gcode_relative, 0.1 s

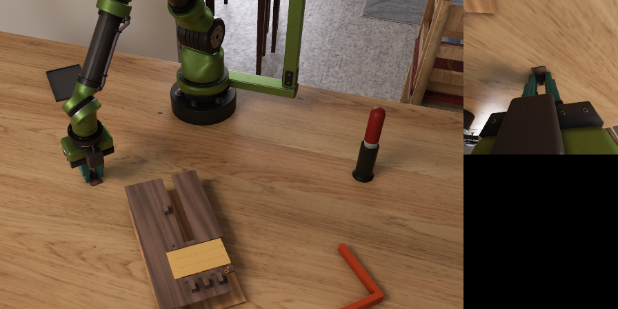R 329 -147 18, -13 -16 -98, 76 -65 0, 20. Camera 1050 395 856, -70 -21 -68, -29 96 1

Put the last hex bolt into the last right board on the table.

G91 G1 X0.0 Y0.0 Z2.5
